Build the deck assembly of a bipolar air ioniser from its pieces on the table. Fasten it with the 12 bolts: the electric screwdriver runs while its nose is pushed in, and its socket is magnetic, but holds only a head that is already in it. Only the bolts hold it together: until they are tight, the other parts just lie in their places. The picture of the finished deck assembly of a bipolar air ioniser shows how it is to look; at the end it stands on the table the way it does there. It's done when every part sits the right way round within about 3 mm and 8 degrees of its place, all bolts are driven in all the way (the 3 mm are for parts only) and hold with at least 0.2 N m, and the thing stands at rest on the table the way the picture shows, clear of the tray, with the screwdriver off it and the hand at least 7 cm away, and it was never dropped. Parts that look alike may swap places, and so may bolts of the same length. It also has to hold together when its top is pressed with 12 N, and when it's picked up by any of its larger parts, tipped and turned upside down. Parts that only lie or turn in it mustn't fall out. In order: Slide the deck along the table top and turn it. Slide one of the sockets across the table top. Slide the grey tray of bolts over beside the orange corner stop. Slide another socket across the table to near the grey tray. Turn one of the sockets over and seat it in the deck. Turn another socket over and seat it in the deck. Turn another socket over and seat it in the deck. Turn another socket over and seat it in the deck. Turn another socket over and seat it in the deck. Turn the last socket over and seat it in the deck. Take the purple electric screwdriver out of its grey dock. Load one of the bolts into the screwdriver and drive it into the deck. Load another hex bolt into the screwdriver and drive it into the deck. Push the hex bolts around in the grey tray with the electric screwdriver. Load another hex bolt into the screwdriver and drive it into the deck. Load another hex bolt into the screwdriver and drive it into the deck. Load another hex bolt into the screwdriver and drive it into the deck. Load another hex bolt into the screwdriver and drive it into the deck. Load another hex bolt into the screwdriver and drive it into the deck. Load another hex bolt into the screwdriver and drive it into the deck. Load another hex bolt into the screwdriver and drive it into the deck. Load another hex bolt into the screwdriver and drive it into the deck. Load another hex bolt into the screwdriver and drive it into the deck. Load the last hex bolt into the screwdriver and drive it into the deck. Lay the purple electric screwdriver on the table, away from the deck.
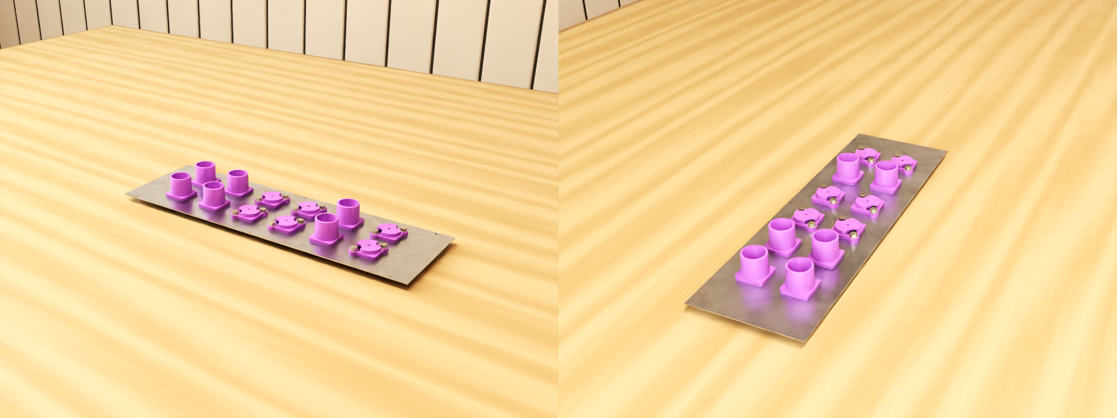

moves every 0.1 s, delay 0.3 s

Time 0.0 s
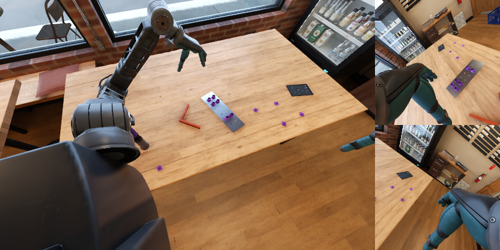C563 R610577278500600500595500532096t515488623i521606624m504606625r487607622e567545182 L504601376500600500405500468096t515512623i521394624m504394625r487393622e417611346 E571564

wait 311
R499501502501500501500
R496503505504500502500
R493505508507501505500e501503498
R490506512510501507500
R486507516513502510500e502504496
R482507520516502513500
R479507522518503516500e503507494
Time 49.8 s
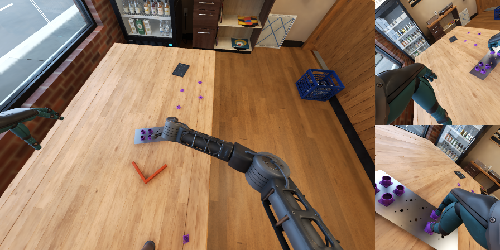C560 R476666336500600500486500599011t515528624i515565626m506543574r490540566e561608271 L375603303500600500487500401096t515512623i521394624m504394625r487393622e365612211 E508561

R523501504500498499500
R527501505500497499500t497499500
R529501506501495499500
R530501506501491500500t496499499i499502500
R529501507500487500500
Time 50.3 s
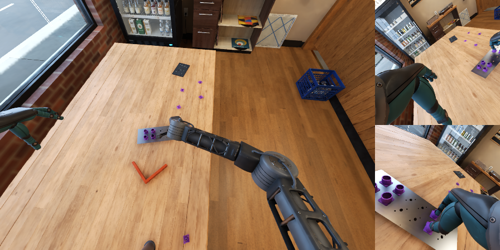C560 R483665337500600500483500598010t517528625i516564625m506543574r490540566e569606270 L375603303500600500487500401096t515512623i521394624m504394625r487393622e365612211 E508561

R526501508499485499500
R521500509500483499500t496497500e519489499
R515500508500482500500t495497500
R513500508500482500500
R512502508500481500500t495497501
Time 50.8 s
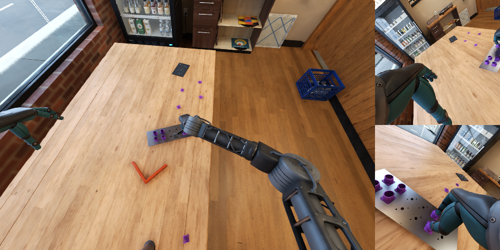C560 R496666341500600500462500593009t517530624i515565625m506543574r490540566e582603269 L375603303500600500487500401096t515512623i521394624m504394625r487393622e365612211 E508561

R511502508500481500500t498501500i501497499
R509501508500481500500t499506499i501493498m500500497r500500497
R507502507500481499500
R505502506500481500500t497504499m500500497r500500497
R503501505500481500500t496501500i500498500m500500497r500500497
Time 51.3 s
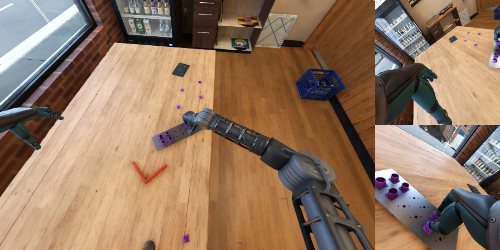C560 R501665344500600500434500575008t518530624i516563625m506543574r490540566e585600269 L375603303500600500487500401096t515512623i521394624m504394625r487393622e365612211 E508561

R502503502500481500500t496499501i500501501m500500497
R499505501500481500500i500502501m500500497r500501498
R497505501500481499500t494497501m500500499
R495505500500480499500m500500501r500501500
R493505499500480500500t490496501m500500502r500500502e479500506
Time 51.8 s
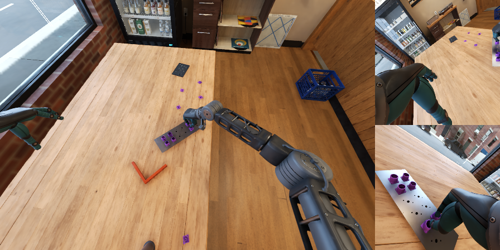C560 R502664347500600500412500548003t522534623i516560624m507543569r490540561e580600270 L375603303500600500487500401096t515512623i521394624m504394625r487393622e365612211 E508561

R492506496500480500500t495497500i499504501m500500502
R491505493499481500500t499497500i499509502m500500505r500499505
R488505491499481500500i499511502
R485507489499480499500
R486505490500481499500i499504501
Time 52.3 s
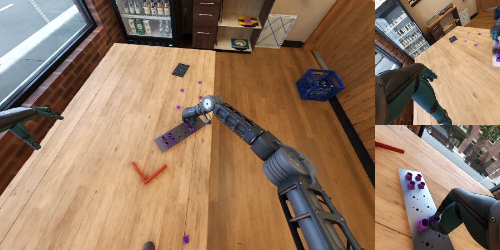C560 R500664348500600501401500515006t515530624i516557624m507543570r490541562e570600273 L376602303500600500487500401096t515512623i521394624m504394625r487393622e365612211 E508561

R486499492500482500500i500499500e470490505
R486498492500483500500
R482500487500485500500
R479502483500488500500i500499500
R479501483500493499500
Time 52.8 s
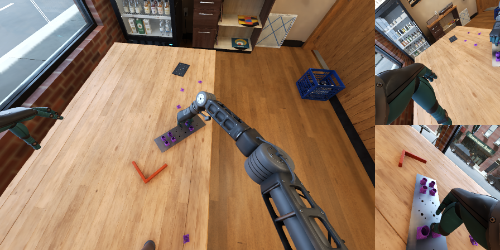C560 R493665344500600500402500480012t515528624i515567626m507543574r490540566e554597275 L376602303500600500487500401096t515512623i521394624m504394625r487393622e365612212 E508561

R482499486
R488499491
R495500495
hold
R500500500
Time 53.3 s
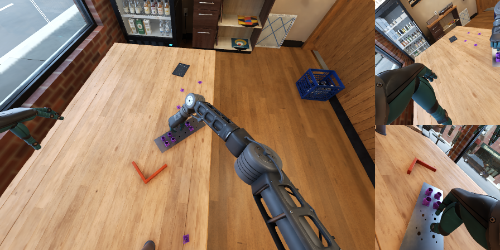C560 R483666336501600500406501465012t515528624i515566626m507543574r490540566e551598275 L375603303500600500487500401096t515512623i521394624m504394625r487393622e365612211 E508561

hold
hold
hold
hold
hold
hold
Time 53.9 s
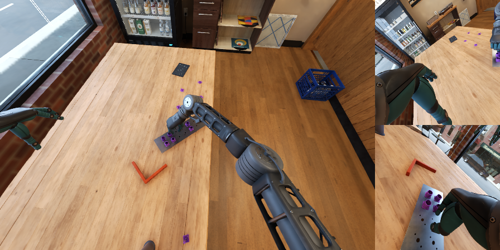C560 R482666335500600500406501466012t515528624i515566626m507543574r490540566e551599275 L375603303500600500487500401096t515512623i521394624m504394625r487393622e365612211 E508561

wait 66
R500499500e502496502
R499489500500501500500
R500479500500503500500
R499481498500509500500
R497489497500515500500
R496495495499518501500
R496498496499519501500
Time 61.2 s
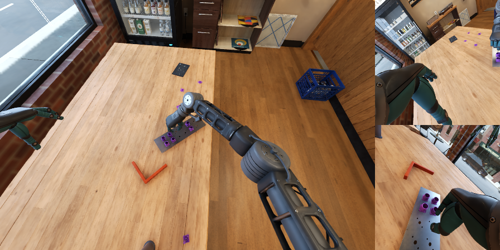C560 R482659335501600501404501472012t515528624i515566626m507543574r490540566e557596276 L375602303500600500487500401096t515512623i521394624m504394625r487393622e365612211 E508561

R497499496500519500500
R497499496500519500500e520495499
R498499496500519500500
R498499497500518500500
R497498497500518501500
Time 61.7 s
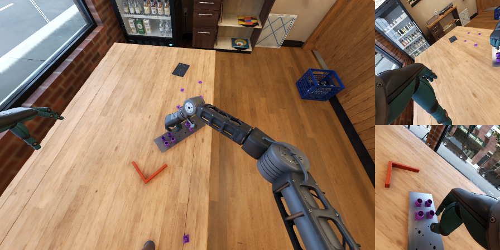C560 R480658333500600500400500507012t515528624i515566626m507543574r490540566e569596275 L375603303500600500487500401096t515512623i521394624m504394625r487393622e365612212 E508561

R497498496500519501500
R498498496500519500500
R498498497500519500500
R497499497499519500500
R497499496499519500500
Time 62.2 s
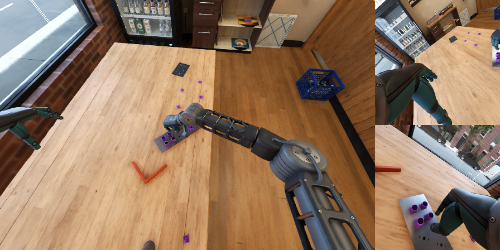C560 R479657331500600500409500541012t515528624i515565626m507543574r490540566e576592275 L375602303500600500487500401096t515512623i521394624m504394625r487393622e365612212 E508561

R497498496500519500500
R498499496500519500500e499498501
R497499496500519500500
R497498496500518500500
R498499497500512500500
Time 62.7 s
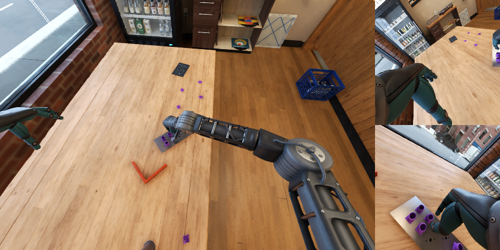C560 R477656329500600499429500570012t515528624i515566626m507543574r490540566e576590275 L375602303500600500487500401096t515512623i521394624m504394625r487393622e365612212 E508561

hold
hold
hold
hold
hold
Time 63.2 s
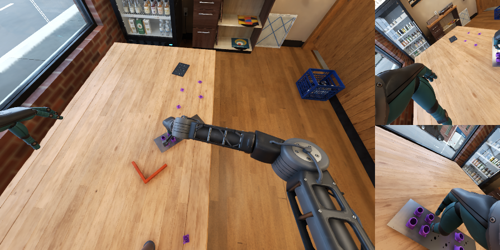C560 R477655328500600500442500582012t515528624i515566626m507543574r490540566e575591275 L376602303500600500487500401096t515512623i521394624m504394625r487393622e365612212 E508561

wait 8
R499508499
R498519497
R498521497
R499516499
R501510501
R501507501
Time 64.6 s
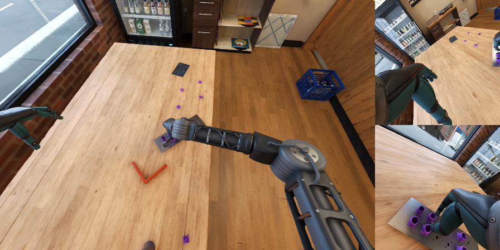C560 R476660327500600499442500581012t515528624i515565626m507543574r490540566e574594275 L375602303500600500487500401096t515512623i521394624m504394625r487393622e365612212 E508561

R501505500
R500505499t500499501
R500504499
hold
Rt500498501
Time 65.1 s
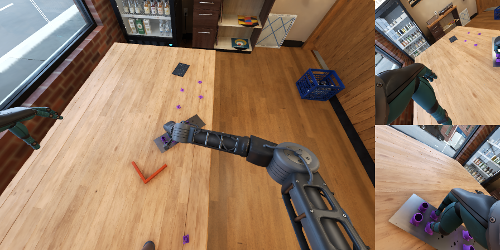C560 R476665327500600500442500581010t515529624i515566626m507543574r490540566e573596274 L375602303500600500487500401096t515512623i521394624m504394625r487393622e365612212 E508561

hold
Rt500497500
hold
R502501498500498500500
R504501495500494500500t500496501e506495500
R507501491500490500500
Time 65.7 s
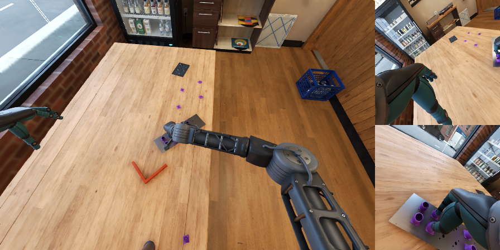C560 R476665327500600500442500581009t515530624i515565625m507543574r490540566e573596274 L375602303500600500487500401096t515512623i521394624m504394625r487393622e365612212 E508561

R510501488500486500500
R512501486500483500500t500496500
R514501486500482500500
R514501486500482500500t501494501i499501500
R514501485500482500500e515489498
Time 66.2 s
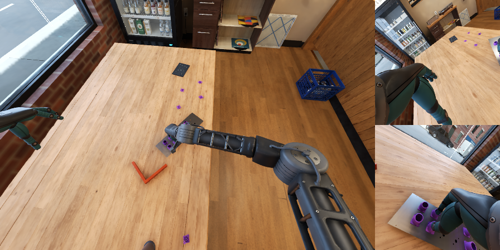C560 R480666322500600500426500567008t514531624i515565625m507543574r490540566e579594273 L375602303500600500487500401096t515512623i521394624m504394625r487393622e365612211 E508561

R515501485500481500500t502494501
R516501486500481500500t502494501i499502500
R517501485499482500500t503494501
R517501484499483500500t503494501
R515501483500484500500t503494501i499503500
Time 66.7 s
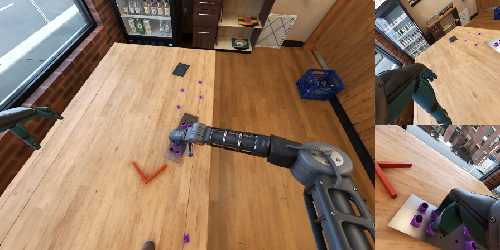C560 R487666315500600501408500538009t514529624i515564625m507543574r490540566e588589272 L375602303500600500487500401096t515512623i521394624m504394625r487393622e365612211 E508561

R512501481500485500500t503494501
R509501478499488500500i499503501
R507501476499491500500t503494501e510498495
R505501478499494500500i499504501
R503501482500497500500
